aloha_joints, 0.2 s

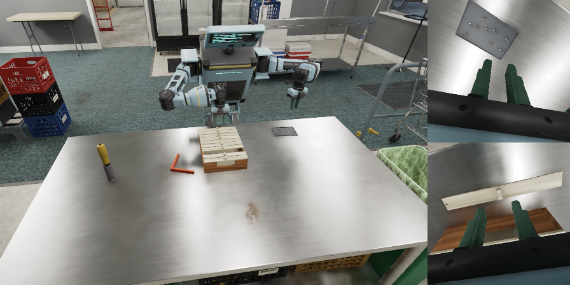R joints 104 31 -84 128 -102 97 95, 362 -89 839, 1 0 -100, 0 100 0, 38. L joints 117 77 -77 123 -85 99 -119, 407 370 942, 0 0 -100, -26 97 0, 22. Torso joints 369. Base. Camera 1688 -308 1681, -79 11 -60, 14 99 0
[2.035, 1.340, -1.343, 2.145, -1.489, 1.722, -2.070, 0.20, 1.807, 0.537, -1.463, 2.226, -1.788, 1.689, 1.663, 0.35, 0.369, 0.000, 0.000, 0.000]

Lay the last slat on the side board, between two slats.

[2.030, 1.339, -1.347, 2.144, -1.493, 1.718, -2.070, 0.20, 1.764, 0.537, -1.519, 2.207, -1.863, 1.645, 1.653, 0.20, 0.371, 0.000, 0.000, 0.000]
